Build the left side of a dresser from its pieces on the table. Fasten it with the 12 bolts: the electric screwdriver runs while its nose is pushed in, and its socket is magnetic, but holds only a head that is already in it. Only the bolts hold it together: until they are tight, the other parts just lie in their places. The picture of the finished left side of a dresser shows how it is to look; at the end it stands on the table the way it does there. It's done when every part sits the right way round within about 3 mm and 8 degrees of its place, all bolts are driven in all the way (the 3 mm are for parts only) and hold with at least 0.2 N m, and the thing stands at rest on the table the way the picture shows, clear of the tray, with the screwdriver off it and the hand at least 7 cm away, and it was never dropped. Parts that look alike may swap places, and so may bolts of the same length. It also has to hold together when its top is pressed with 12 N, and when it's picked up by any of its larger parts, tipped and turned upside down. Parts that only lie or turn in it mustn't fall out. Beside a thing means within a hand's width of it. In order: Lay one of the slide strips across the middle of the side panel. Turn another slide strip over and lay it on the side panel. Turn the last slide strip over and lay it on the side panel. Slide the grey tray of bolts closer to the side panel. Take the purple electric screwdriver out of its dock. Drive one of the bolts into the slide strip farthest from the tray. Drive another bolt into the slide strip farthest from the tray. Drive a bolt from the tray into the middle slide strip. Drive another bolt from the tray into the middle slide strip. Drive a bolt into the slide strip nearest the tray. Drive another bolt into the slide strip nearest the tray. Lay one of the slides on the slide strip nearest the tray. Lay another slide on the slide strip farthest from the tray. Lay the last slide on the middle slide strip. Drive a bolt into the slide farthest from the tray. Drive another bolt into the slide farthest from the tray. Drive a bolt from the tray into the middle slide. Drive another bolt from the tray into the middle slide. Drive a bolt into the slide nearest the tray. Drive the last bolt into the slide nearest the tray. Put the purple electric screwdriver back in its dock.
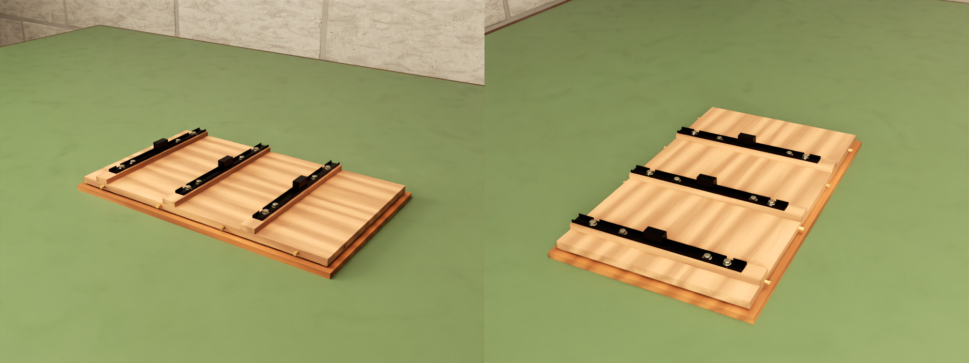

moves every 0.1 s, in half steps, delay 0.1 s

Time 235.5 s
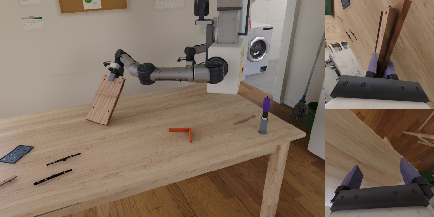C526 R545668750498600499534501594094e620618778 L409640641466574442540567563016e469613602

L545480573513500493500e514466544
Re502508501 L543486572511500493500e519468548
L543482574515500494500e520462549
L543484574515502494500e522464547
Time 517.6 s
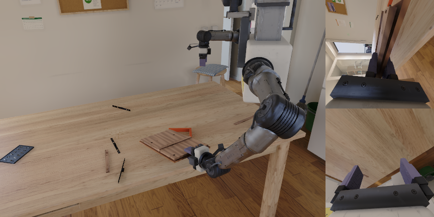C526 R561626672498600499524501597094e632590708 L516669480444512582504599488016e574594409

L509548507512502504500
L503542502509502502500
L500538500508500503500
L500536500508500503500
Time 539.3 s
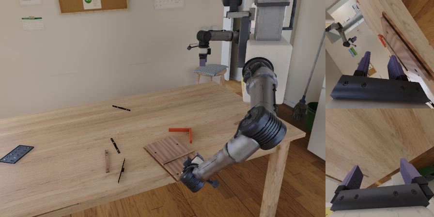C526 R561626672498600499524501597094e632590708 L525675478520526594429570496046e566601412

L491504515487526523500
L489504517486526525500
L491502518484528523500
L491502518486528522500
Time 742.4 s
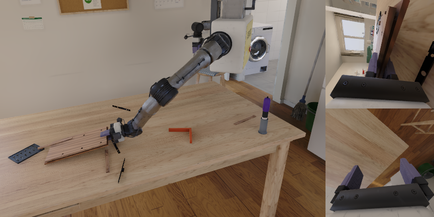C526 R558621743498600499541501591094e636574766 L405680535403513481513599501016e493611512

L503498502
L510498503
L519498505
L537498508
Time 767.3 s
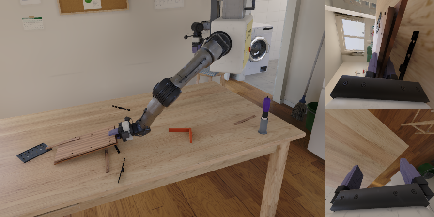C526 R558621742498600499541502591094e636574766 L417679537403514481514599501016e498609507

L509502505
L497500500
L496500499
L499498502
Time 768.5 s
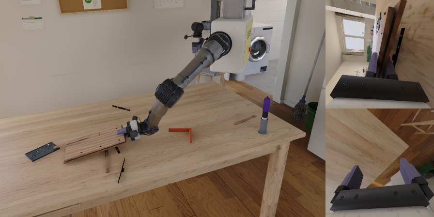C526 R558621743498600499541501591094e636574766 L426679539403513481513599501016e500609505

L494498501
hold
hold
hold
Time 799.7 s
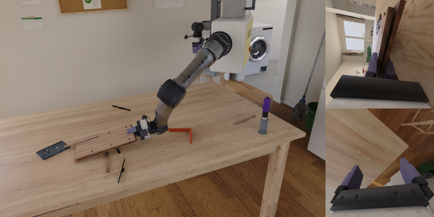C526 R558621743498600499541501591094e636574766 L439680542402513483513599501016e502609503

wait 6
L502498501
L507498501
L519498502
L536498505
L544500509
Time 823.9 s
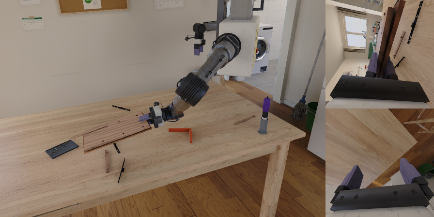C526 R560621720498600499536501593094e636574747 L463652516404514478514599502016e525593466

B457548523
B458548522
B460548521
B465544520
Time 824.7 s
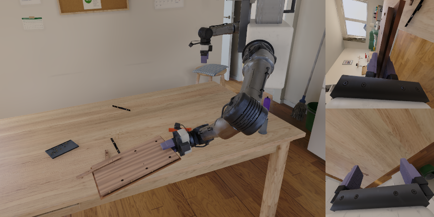C526 R564621672499600499526501597094e636573708 L490652459407514467514599503016e556593417

hold
hold
hold
hold
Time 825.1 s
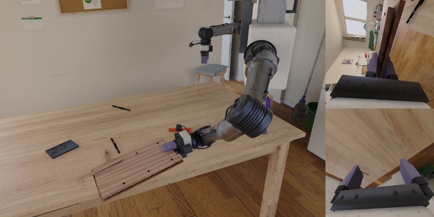C526 R563621672498600499526501597094e636574707 L490652459407514467513599504016e557593416

hold
hold
hold
hold
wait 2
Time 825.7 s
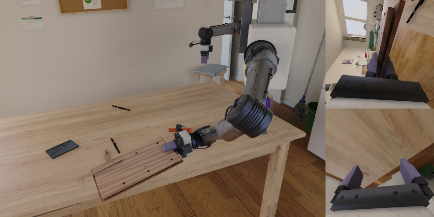C526 R564621671498600499526501597094e636574707 L490652458407514467513599503016e557593416

L500498500
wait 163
L502498501499502504500
L503500502499506504500
L506502505498512503500
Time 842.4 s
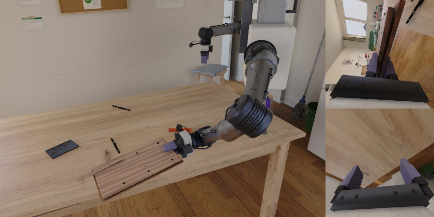C526 R564621671498600499526501597094e636574707 L491653459406514469513599504016e557593416

L508504506496516505500
L509504507498518506500
L509506507499518504500
L510508510499520504500
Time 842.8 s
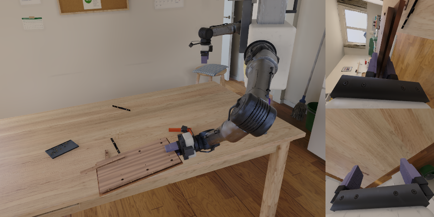C526 R564621671498600499526501597094e636574707 L492654461402513483513599501016e560591414

L511508511499520504500
L514506511499520504500
L513506510499520504500
L511506509499520504500
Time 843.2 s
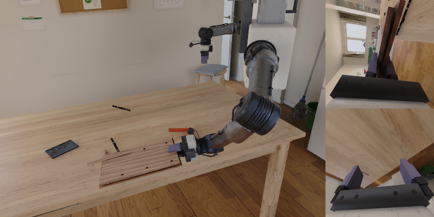C526 R564621671498600499526501597094e636574707 L495656464401513499513599499016e562589413

L511506509499520504500
L512506507501520506500
L514506508501520506500
L514506508499520504500
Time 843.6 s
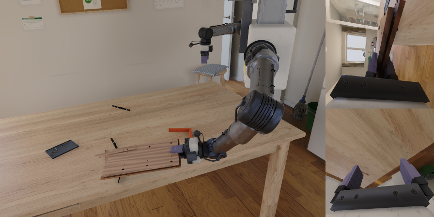C526 R564621671498600499526501597094e636574707 L498659466402512516512599498016e564588412

L515508509499520504500
L515508509501520506500
L515508509501520506500
L514506511502520504500
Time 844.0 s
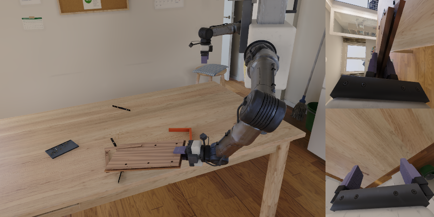C526 R564621671498600499526501597094e636574707 L501661469406512532511599496016e565587412

L514506511502520504500
L514506511501520506500
L516506512501520506500
L514506511502518504500
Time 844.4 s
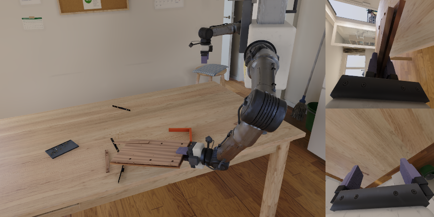C526 R564621671498600499526501597094e636574707 L505663472413512547510599494016e565587412

L515506509502520504500
L514506508502520504500
L514506508502520504500
L515506509504520505500
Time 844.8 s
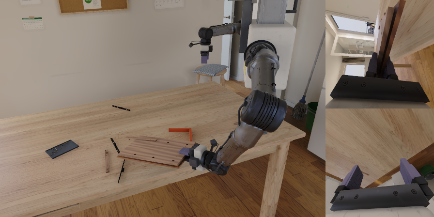C526 R564621671498600499526501597094e636574707 L508665475421512561509599493016e565587412

L515506509504520505500
L514506511502520504500
L513506510502520504500
L514506511504520505500
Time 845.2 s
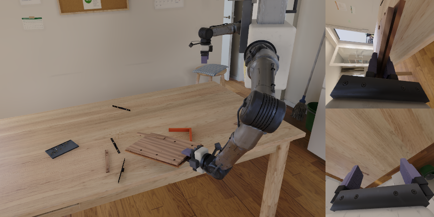C526 R564621671498600499526501597094e636574707 L512667477433511573507599491016e564588412

L515508509504520505500
L515508507503520502500
L514506505503520502500
L514508508505520504500
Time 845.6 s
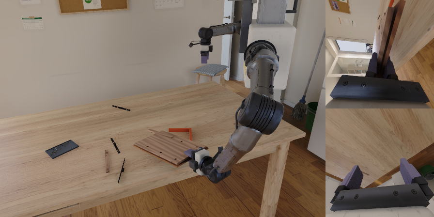C526 R564621671498600499526501597094e636574707 L515669480446511583505599491016e563590413

L513512510504518505500
L509516507505514504500
L508520503505510504500
L504528501508504503500
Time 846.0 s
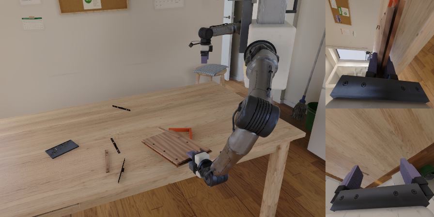C526 R563621671498600499526501597094e636574707 L518673481456509589503600491016e561593414

L502532501510502503500
L502536501e478536518
L500536500506500505500
L498534499506500505500
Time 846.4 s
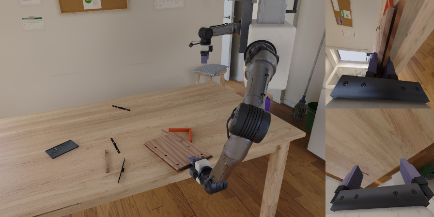C526 R563621671498600499526501597094e636573707 L518681481456505590502600495016e557601418

L503532500508500503500
L500526500508500503500
L498520499506500505500
L500514497506500505500
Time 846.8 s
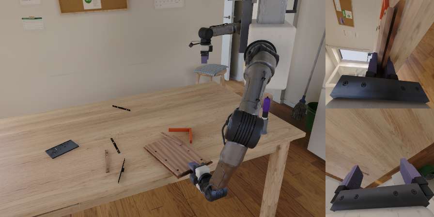C526 R564621671498600499526501597094e636573707 L519687481457502590500600498016e555608421

L501512498508500503500
L501512498508500503500
L500512500506500505500
L499510502506500505500
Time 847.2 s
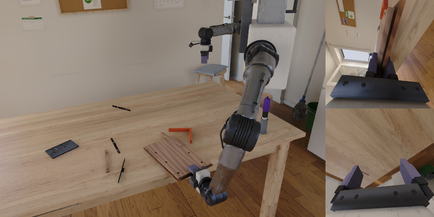C526 R564621671498600499526501597094e636573707 L519690481456498590499600502016e555612423

L499506502
L499504502
L500502500503500502500
hold
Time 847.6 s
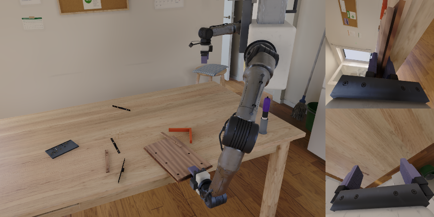C526 R563621671498600499526501597094e636573707 L519692481456496590498600503016e555614424

L500500500500500500531
hold
hold
hold
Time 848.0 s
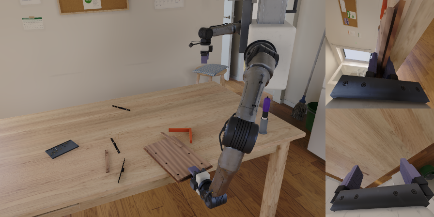C526 R563621671498600499526501597094e636573707 L519692481456496590498600503016e555614424

hold
hold
hold
hold
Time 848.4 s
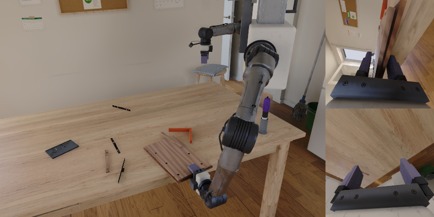C526 R563621671498600499526501597094e636573707 L519692481456496590498600503047e555614424

hold
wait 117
L502498494
L507498485
L512500471
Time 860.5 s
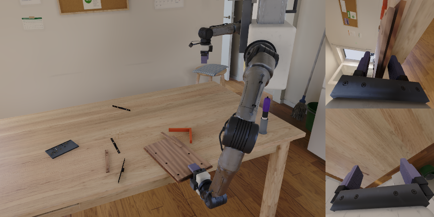C526 R563621671498600499526501597094e636573707 L520691479456496590498600503047e555614424

L518500461
L522494452
L526486447
L525468446
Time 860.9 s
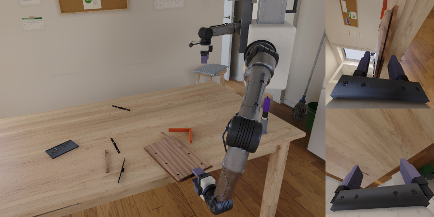C526 R563621671498600499526501597094e636573707 L524690469456496590498600503047e558611421

L521450450
L517440462500500497500
L513440477499500492500
L502454497498498483500
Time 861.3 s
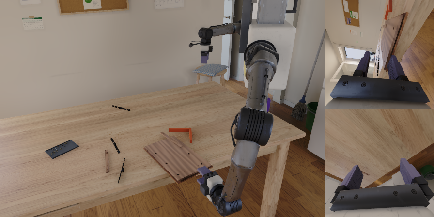C526 R563621671498600499526501597094e636573707 L528678461456498590501600502047e562599415

L493472515497496475500
L487488533496494469500
L485500542497494465500
L483504545495494464500
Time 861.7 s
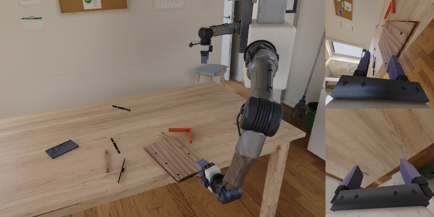C526 R563621671498600499526501597094e636573707 L525676467454510588523597500047e564591413

L481504544494494462500
L481502544494492462500
L484500543494490462500
L484500543494490465500
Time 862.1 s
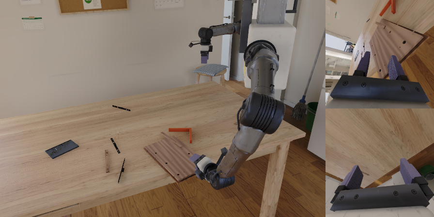C526 R563621671498600499526501597094e636573707 L521677477454527584549587499047e565588412

L482502542494490465500
L481502541493490464500
L482502542493488464500
L482502542491488465500
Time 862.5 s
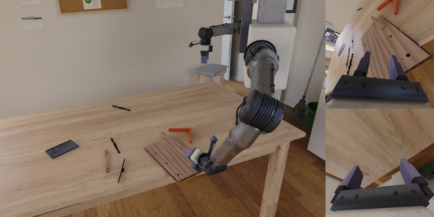C526 R563621671498600499526501597094e636573707 L517678485456543579570571500047e564588412

L483504545491488465500
L482500546491486465500
L483500545490486467500
L484500541491486470500
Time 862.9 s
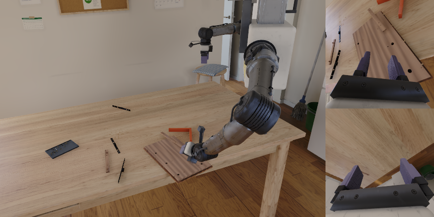C526 R563621671498600499526501597094e636573707 L514679495462559571586551503047e560590414

L485500539491486470500
L487500543491486470500e491534511
L484500546488484470500
L487502546485482468500
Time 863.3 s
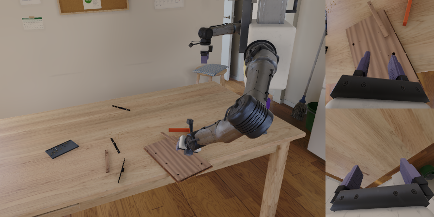C526 R563621671498600499526501597094e636573707 L511680503470572562594531510047e557596416

L482498546485482471500
L480498545484482472500
L482502546482480474500
L482504546480480474500
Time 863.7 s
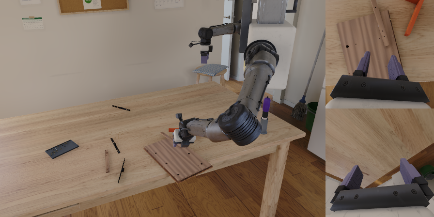C526 R563621671498600499526501597094e636573707 L507680513478584549597512521047e550605423

L480502545478480476500
L479502547477480477500
L482504546478480480500
L482502546475478483500e445534564
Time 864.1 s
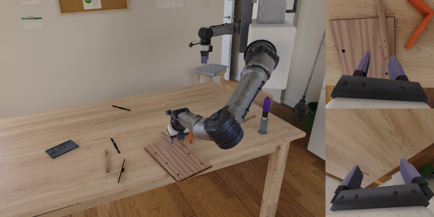C526 R563621671498600499526501597094e636573707 L504681522488594532594500535047e540615434

L482500546474478485500
L482498546471478488500
L483498545470478489500
L484498543473480492500
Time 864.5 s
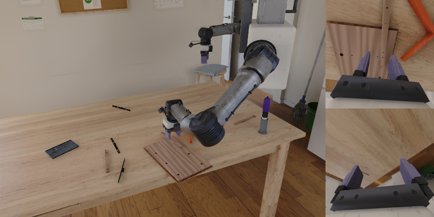C526 R563621671498600499526501597094e636573707 L500681531494599510586500550047e529621450

L486498537476482492500
L490500525482488494500
L495500516488492496500
hold
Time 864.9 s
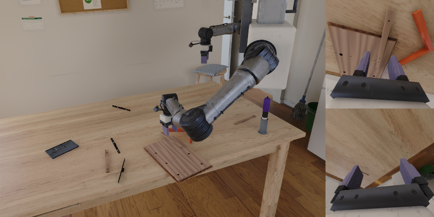C526 R563621671498600499526501597094e636573707 L498680537498600496581504559047e523624461

L500500503
hold
hold
hold
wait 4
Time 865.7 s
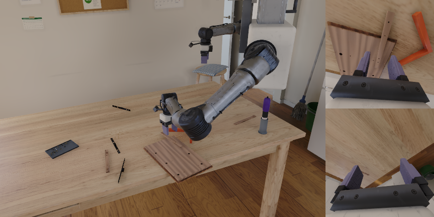C526 R563621671498600499526501597094e636573707 L498680537498600496581504559047e523624462

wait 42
L500500500500500500482
L499506502
L500514503
L502524504
L504532505500502500500
L501538506500504500500
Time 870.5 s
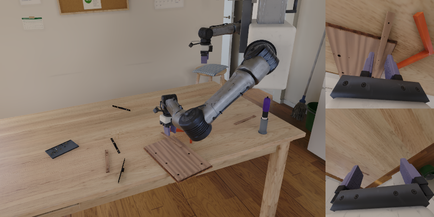C526 R563621671498600499526501597094e636573707 L498684538498600496581504559029e523626463

L502540504
L502534501
L502522501
L500512500
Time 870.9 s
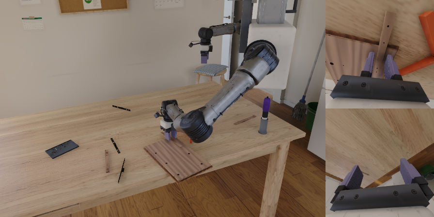C526 R564621671498600499526501597094e636573707 L499692539498600496582504557029e525629465

L500508500
hold
hold
L500498500500500500472
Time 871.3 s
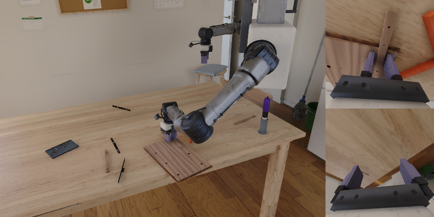C526 R563621671498600499526501597094e636573707 L499693539498600496582504557029e525629465

hold
hold
hold
hold
hold
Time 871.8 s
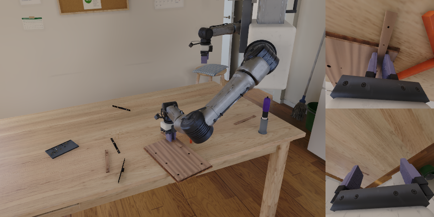C526 R563621671498600499526501597094e636573707 L499693539498600496582504557015e525629465

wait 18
L500498500
L500494500
L500490500
L498482499
